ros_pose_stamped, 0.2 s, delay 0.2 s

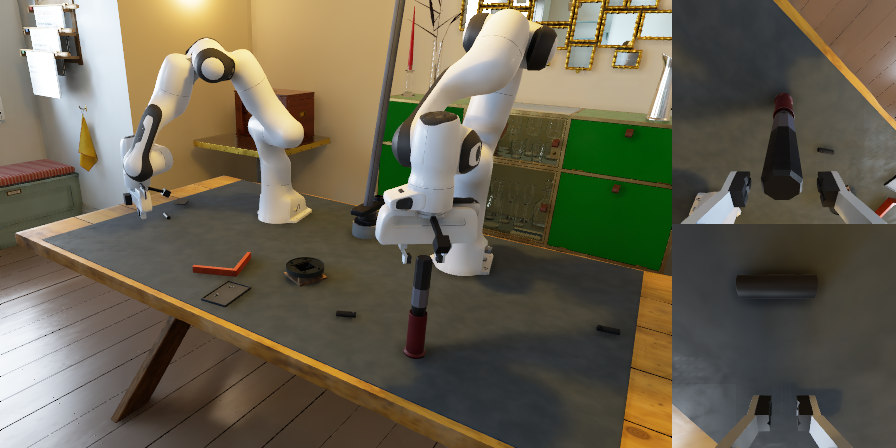R 393 -716 32, 0 1 -100, 39 92 1, 20. L 543 436 230, 1 0 -100, 64 -77 1, 56. Camera 1395 771 633, -79 -51 -35, -55 83 3
right_pose: {position: {x: 0.3931, y: -0.7158, z: 0.0319}, orientation: {x: -0.201, y: -0.980, z: -0.003, w: 0.000}}
right_gripper: {position: 0.0204}
left_pose: {position: {x: 0.5430, y: 0.4361, z: 0.2297}, orientation: {x: 0.940, y: 0.342, z: 0.003, w: 0.003}}
left_gripper: {position: 0.0558}

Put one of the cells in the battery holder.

right_pose: {position: {x: 0.3821, y: -0.7383, z: 0.0331}, orientation: {x: -0.194, y: -0.981, z: -0.003, w: 0.000}}
left_pose: {position: {x: 0.5143, y: 0.4777, z: 0.2699}, orientation: {x: 0.949, y: 0.316, z: 0.000, w: 0.000}}
left_gripper: {position: 0.0498}
